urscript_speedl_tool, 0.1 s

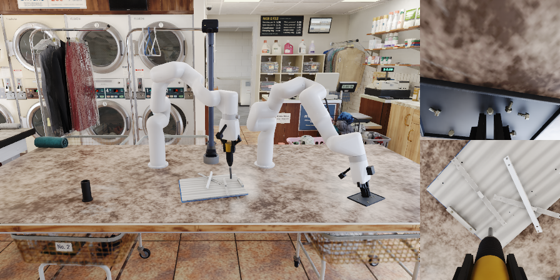R 96 426 1376, 0 100 0, -82 0 57, 35. L 730 595 1218, 23 94 -25, 74 -1 67, 8. Camera 627, 0 27 96, 100 0 0

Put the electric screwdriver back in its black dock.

speedl(in_tool([0.000, 0.000, 0.000, 0.00, 0.00, 0.00]), a=5) # right
rq_move(255) # right
speedl(in_tool([0.000, 0.000, 0.000, 0.00, 0.00, 0.00]), a=5) # left
rq_move(229) # left
